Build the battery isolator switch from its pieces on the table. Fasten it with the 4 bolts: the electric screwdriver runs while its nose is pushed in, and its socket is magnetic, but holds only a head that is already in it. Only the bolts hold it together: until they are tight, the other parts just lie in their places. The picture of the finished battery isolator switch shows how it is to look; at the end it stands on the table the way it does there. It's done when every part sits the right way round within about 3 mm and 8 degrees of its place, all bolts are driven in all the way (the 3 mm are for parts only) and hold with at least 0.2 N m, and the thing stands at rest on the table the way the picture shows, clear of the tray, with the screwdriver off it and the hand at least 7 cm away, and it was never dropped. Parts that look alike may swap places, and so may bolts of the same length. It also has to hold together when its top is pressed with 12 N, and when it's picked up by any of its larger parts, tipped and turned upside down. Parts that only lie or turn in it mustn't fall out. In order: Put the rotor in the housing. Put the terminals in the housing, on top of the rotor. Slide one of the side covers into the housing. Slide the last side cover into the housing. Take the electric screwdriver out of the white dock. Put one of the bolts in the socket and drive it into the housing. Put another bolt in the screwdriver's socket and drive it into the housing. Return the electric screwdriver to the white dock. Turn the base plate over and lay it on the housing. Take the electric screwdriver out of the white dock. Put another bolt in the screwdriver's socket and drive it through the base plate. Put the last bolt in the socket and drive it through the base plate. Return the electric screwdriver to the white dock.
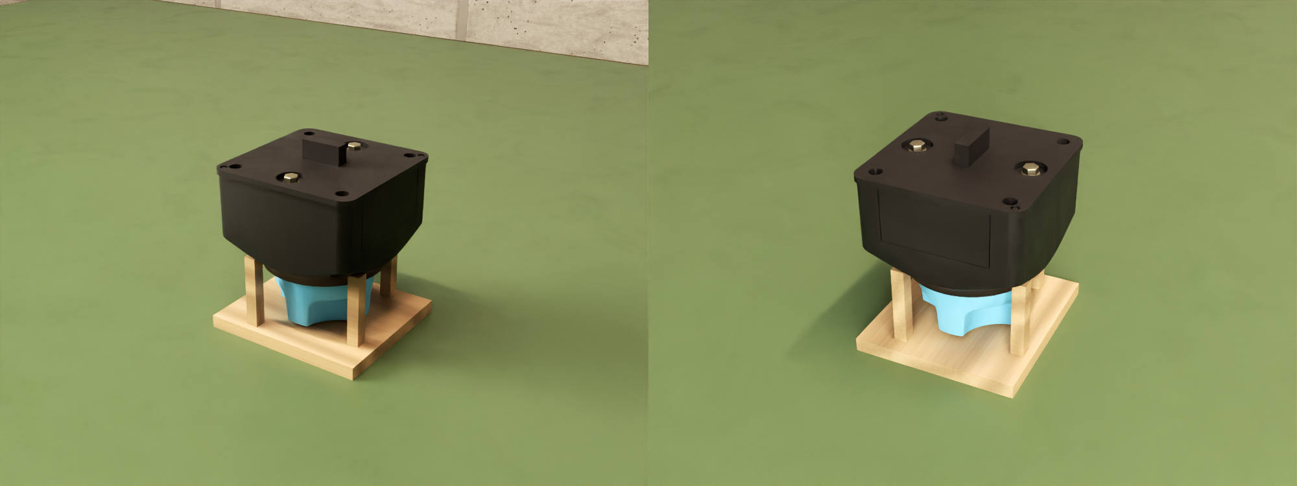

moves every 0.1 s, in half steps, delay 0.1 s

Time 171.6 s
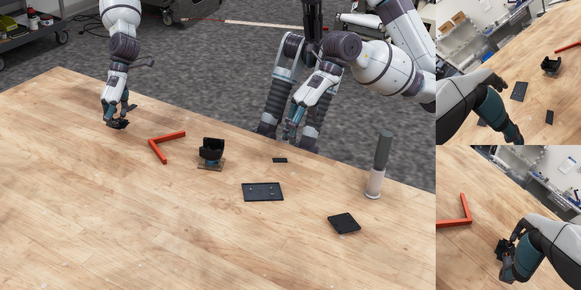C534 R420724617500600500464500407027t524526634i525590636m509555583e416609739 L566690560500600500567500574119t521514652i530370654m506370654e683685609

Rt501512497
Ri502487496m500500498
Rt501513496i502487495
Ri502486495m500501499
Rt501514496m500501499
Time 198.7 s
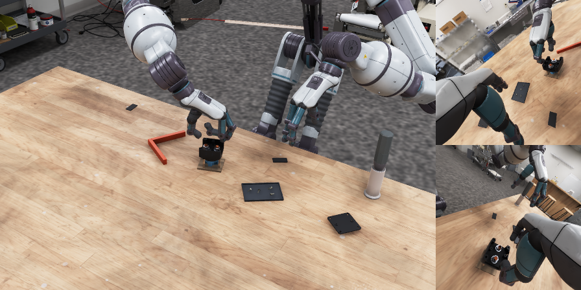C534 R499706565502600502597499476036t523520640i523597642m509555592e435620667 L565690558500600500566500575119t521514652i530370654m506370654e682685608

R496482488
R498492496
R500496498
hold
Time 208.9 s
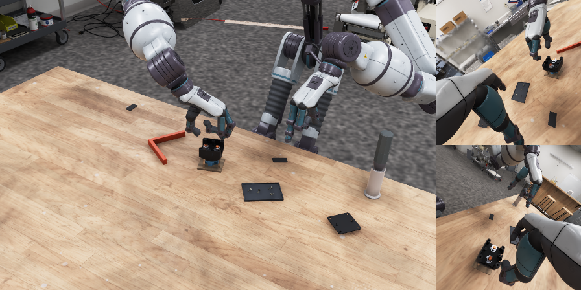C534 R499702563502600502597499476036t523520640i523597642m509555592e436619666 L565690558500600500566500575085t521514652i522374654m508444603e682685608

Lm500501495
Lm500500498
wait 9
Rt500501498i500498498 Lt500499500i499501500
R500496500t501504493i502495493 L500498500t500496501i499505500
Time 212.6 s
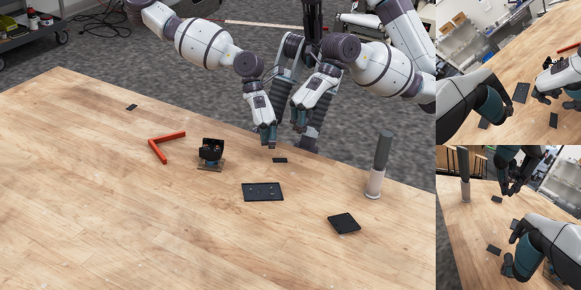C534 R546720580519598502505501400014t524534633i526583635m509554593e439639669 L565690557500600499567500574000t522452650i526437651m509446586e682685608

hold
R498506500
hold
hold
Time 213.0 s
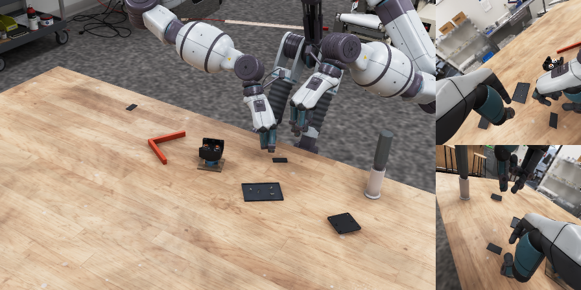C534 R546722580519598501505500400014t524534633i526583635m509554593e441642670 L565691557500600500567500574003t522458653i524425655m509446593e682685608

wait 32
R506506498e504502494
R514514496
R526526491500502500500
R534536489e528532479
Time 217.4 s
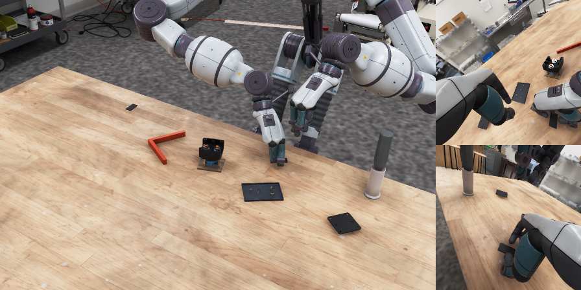C534 R554734578520598501504500400014t524534633i526583635m509554593e448651665 L565691557500600500567500574003t522459653i524425655m509446593e682685608

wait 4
Rt500499501
hold
R500504500
R500508500t500503499i500496499m500500499
Rt500507498i501493498m500500496
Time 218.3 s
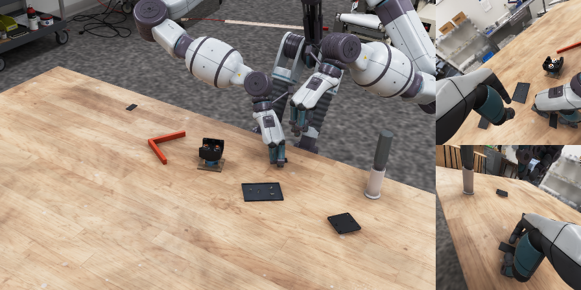C534 R554734578520598501504500400014t524534633i526583635m509554593e448652665 L565691557500600500567500574003t522459653i524425655m509446593e682685608

R500508500t501510497i502491496
Rt501509498i501493497m500500496
Ri501494498m500500496
Rm500500496
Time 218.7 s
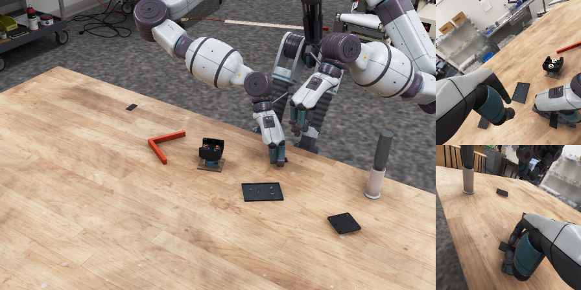C534 R554735578520598501504500400007t524539631i527577633m509554589e448652665 L565691557500600499567500574003t522459653i524425655m509446593e682685608

R500506500t501507498m500500496
Rt500508498i501492498m500500496
Ri501492497m500500496
Rm500500496
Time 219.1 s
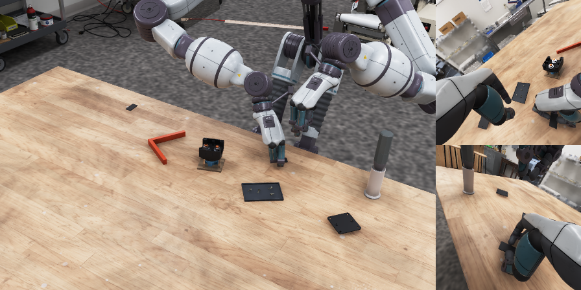C534 R554735578520598501504500400006t524539632i526577634m509554583e448652665 L565691557500600499567500574003t522459653i524425655m509446593e682685608

Rt501508497m500501497
hold
R500504500m500501499
R500500500
R500492498
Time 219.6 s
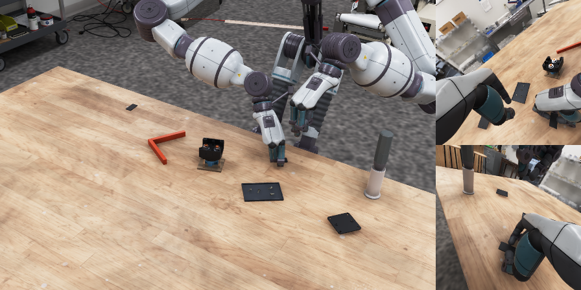C534 R554735578520598501504500400007t524539632i526577634m509555579e448652665 L565691557500600500567500574003t522459653i524425655m509446593e682685608

R500482500t501509497i502491497
R500474500
R500472500
R500476500i501491496e496480492
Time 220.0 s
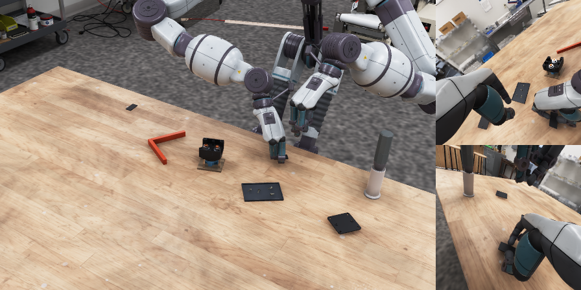C534 R554731578520598500504500400007t524540633i527577635m509556579e447651665 L565690557500600500567500574003t522459653i524425655m509446593e682685608

R500482500i501492496
Rt501508497
R500498500i501493497
hold
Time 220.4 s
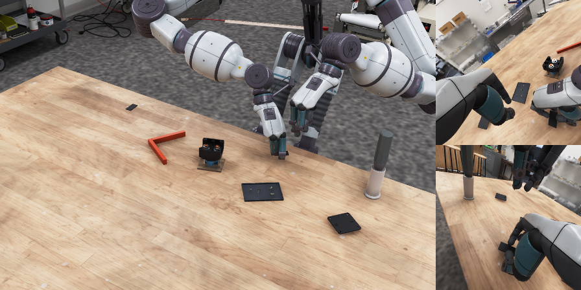C534 R554728578520598500504500400007t524540633i527577635m509556579e446648665 L565691557500600500567500574003t522459653i524425655m509446593e682685608

Rt501507497
Ri501494497
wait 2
Rt501506498
hold
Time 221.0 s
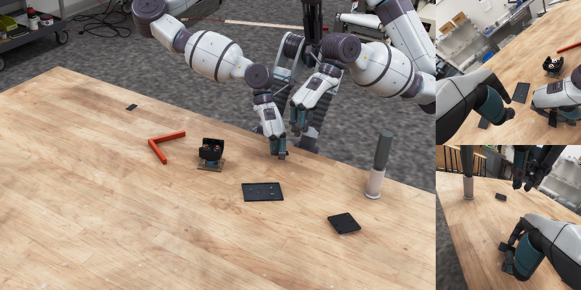C534 R554728578520598501504500400007t524540633i527577635m509556579e446648664 L565691557500600500567500574003t522459653i524425655m509446593e682685608

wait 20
Rt501507497
hold
hold
hold
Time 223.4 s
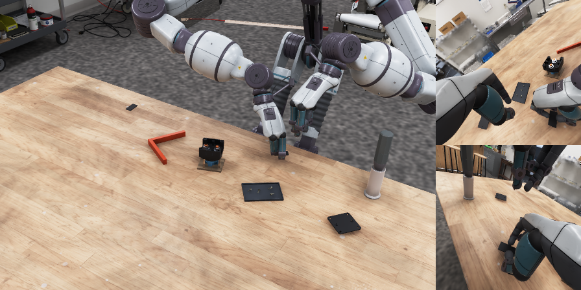C534 R554728578520598501504500400007t524539633i527577635m509556579e446648664 L565691557500600500567500574003t522459653i524425655m509446593e682685608

hold
Ri500495498
hold
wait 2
Rt501506497
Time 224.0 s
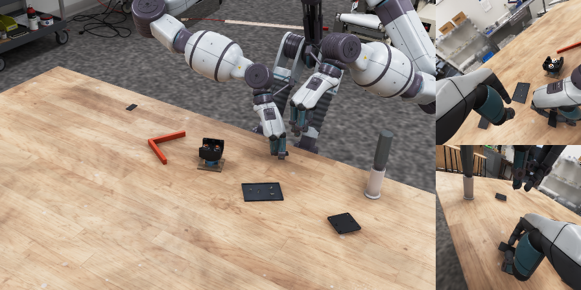C534 R554728578520598501504500400007t525540633i526577635m509556579e446648664 L565691557500600500567500574003t522459653i524425655m509446593e682685608

hold
R496494498504504500500 L500498502500500504500
R494488496508510496500 L500494504500500512500
R490476492516518492500t500506497 L500488510501502524500
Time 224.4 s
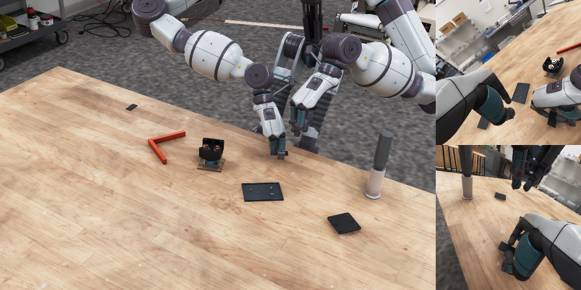C534 R554727578520598502502501400007t525540633i526577635m509556579e446648664 L565690557498600500567501574003t522459653i524425655m509446593e682685608

R488468490524524489500 L502484516499504536500
R480454486530534487500 L502480518499506548500
R474448487538540483500e498466484 L504478518499506556500
R470446487540542481500 L502478520499506560500
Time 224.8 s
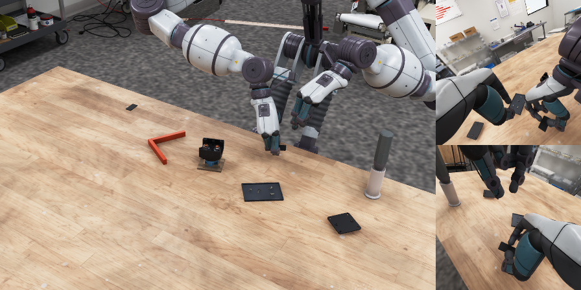C534 R551720576530594514483519403007t525540633i526577635m509556579e446644663 L564686560471596500566520572003t522459653i524425655m509446593e690688620

R470446485540542481500 L500478520499504560500
R472448487540544481500 L498484520499504560500e516534614
R472442485542544481500 L496486518497504558500
R470442485544544481500e500476488 L492494514497504548500
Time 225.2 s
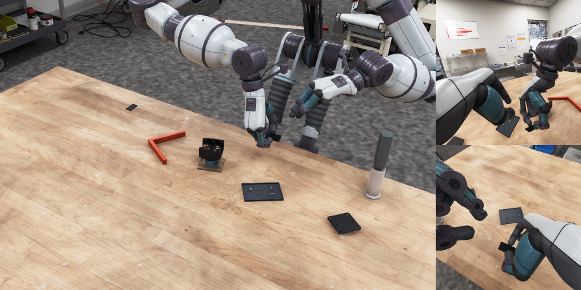C534 R546708574550583526460548422006t525540633i526577635m509556579e445639661 L562681564435576501555546570003t522459653i524425655m509446593e696694642

R470446487542544481500 L486502508499502536500
R474454489536538483500 L478510506501502524500
R480462490530532487500 L472516505
R486470492522522490500t500506498i501495498 L474516503500500504500
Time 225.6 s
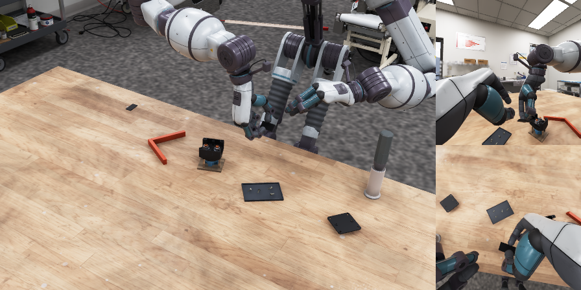C534 R541697572568567529450572452005t524541632i526576635m509556579e445636660 L558681566420560502545558568003t522459653i524425655m509446593e697697653

R492480494516514494500t500503499i500497499m500500501 L478516500500500502500
R494490496m500500503 L484512498
R500496498504502500500m500499504 L490508498
L496504500
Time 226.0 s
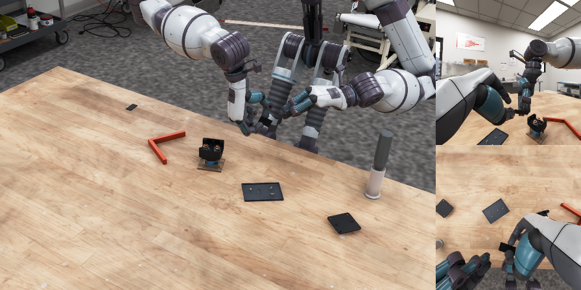C534 R539693571573562529449578464005t524541633i526576635m509555581e445635659 L554684566419559502544558568003t522459653i524425655m509446593e693700653

R500500500500500500500
hold
hold
Rm500501499
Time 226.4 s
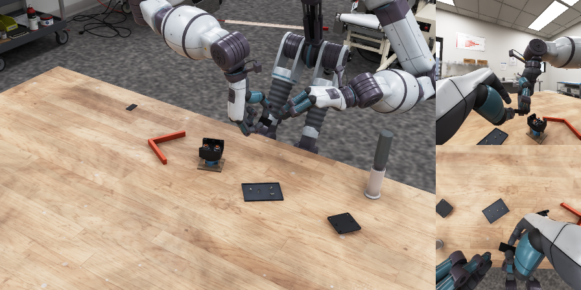C534 R539693571573562529449578464005t524541633i526576635m509555582e445635659 L554684566419559502544558568003t522459653i524425655m509446593e693700653

hold
hold
Rm500500499
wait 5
Rt501503499
hold
hold
hold
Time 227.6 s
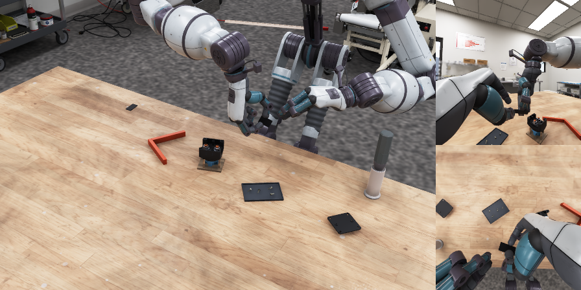C534 R539693571573562529449578464005t524541633i526576635m509555581e445635659 L554684566419559502544558568003t522459653i524425655m509446593e693700653

hold
hold
hold
Rm500500501
hold
hold
Ri500498499
hold
Rt500502499
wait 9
L496502500496502498500
L488506500492502496500
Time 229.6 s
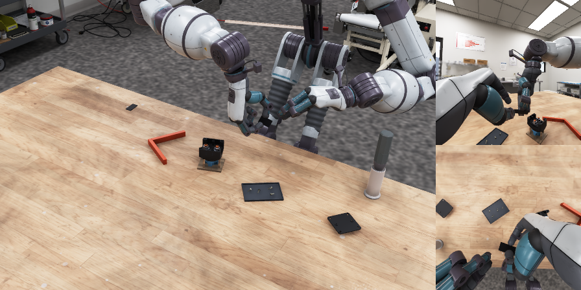C534 R539693571573562529449578464005t524541633i526576635m509555582e445635659 L554684566419559502544558568003t522459653i524425655m509446593e693700653

L480510502488504494500
L474512503484504492500
L474512503484504490500
L476512503488504492500e484506488
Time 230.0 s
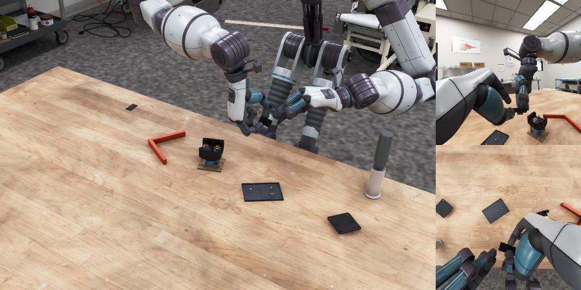C534 R539693571573562529449578464005t524541633i526576635m509555582e445635659 L550686567422562499548562562003t522459653i524425655m509446593e692700650

L482510500492504496500
L486512500496502498500
L488512500498500498500
L488508500
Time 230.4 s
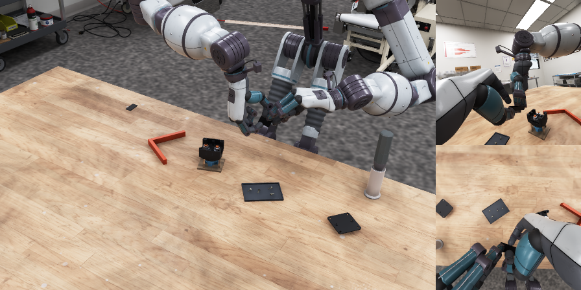C534 R539693571573562529449578464005t524541633i526576635m509555582e445635659 L546688567424565496552564557003t522459653i524425655m509446593e689701648

L492506500
L496504500
hold
hold
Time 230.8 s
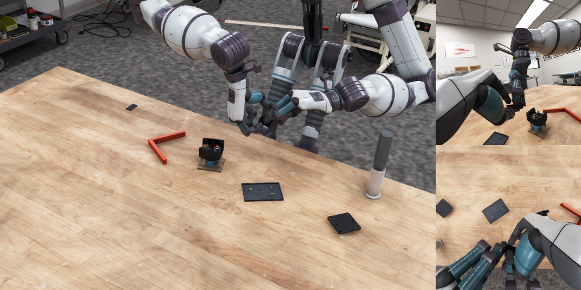C534 R539693571573562529449578464005t524541633i526576635m509555582e445635659 L544690567424565496552564557003t522459653i524425655m509446593e687702648

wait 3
Li500501500
Lt499496500i500504500
hold
Li501504500
Lt500497500i500505500
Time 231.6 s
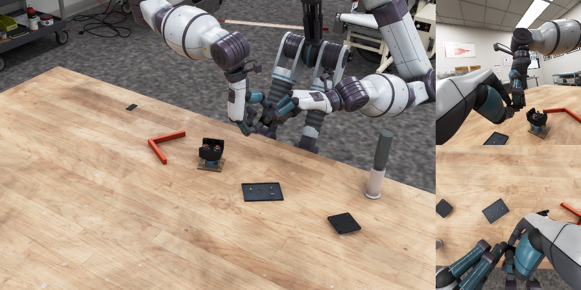C534 R539693571573562529449578464005t524541633i526576635m509555582e445635659 L544690567424565496552564557000t521456653i524428655m509446593e687702648

Lt500497500i500504500
Lt500497500i500505500
Lt500497500
Lt500499500i500503499
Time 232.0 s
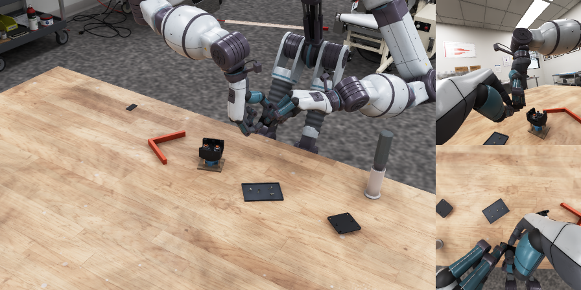C534 R539693571573562529449578464005t524541633i526576635m509555582e445635659 L544690567424565496552564557000t521453653i525432655m509446593e687702648

Rt501503499 Lt501493498i501508497m500500497
Lt502487495i503514494m500501496
Lt502485494i503515494
Lt502485494i503515494m500500496
Lt502485495m500500496
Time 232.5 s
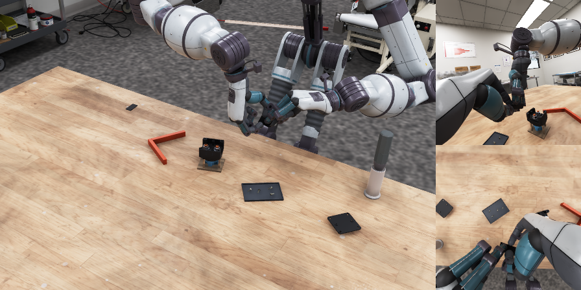C534 R539693571573562529449578464005t524541633i526576635m509555582e445635659 L544690567424565496552564557000t521452652i526435654m509447589e687702648

Lm500500496
Lm500500496
Lm500500496
Lm500500496
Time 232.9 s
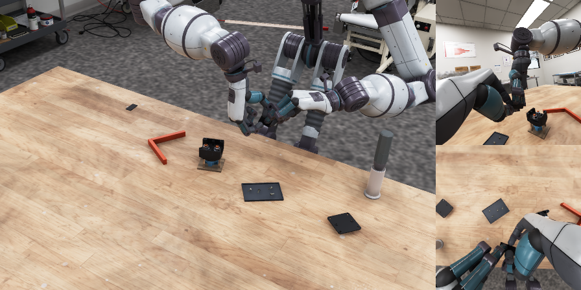C534 R539693571573562529449578464005t524541633i526576635m509555582e445635659 L544690567424565496552564557000t522451652i526434655m509446584e687702648

Lm500499497
Rt500501499i500499499 Lm500499498
Rt500501500i500499500 Lm500498498
Rt500499500i500501500
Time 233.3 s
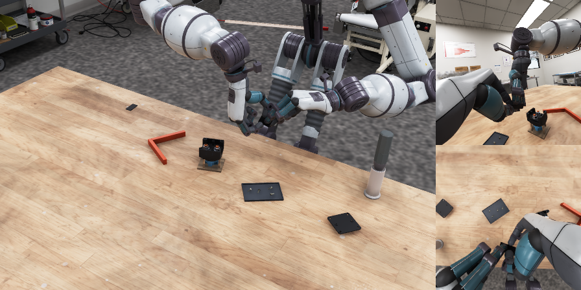C534 R539693571573562529449578464005t524541633i526576635m509555582e445635659 L544690567424565496552564557000t522451652i526434655m509446580e687702648

Rt500499500
Rt500498500i500502500
Rt500498500i499503500
Rt500495500i499507500
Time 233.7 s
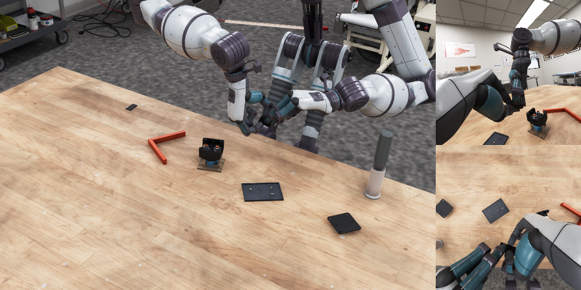C534 R539693571573562529449578464006t524539633i527577635m509555582e445635659 L544690567424565496552564557000t522451652i526434655m509444579e687702648

Rt500494500i499509500m500499505
Ri499509500m500500507
Ri499508501m500500507
Ri500500501m500500506
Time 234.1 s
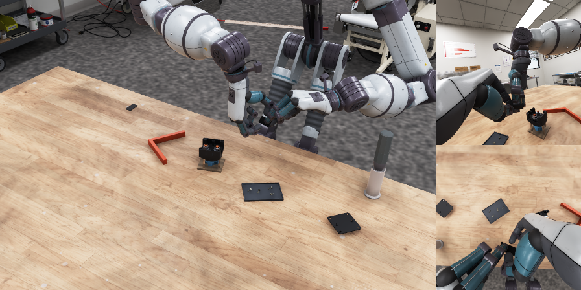C534 R539693571573562529449578464016t524534633i525585635m509554586e445635659 L544690567424565496552564557000t522451652i526434655m509444579e687702648

Ri500497500
Lt503485495
Rm500500501
hold
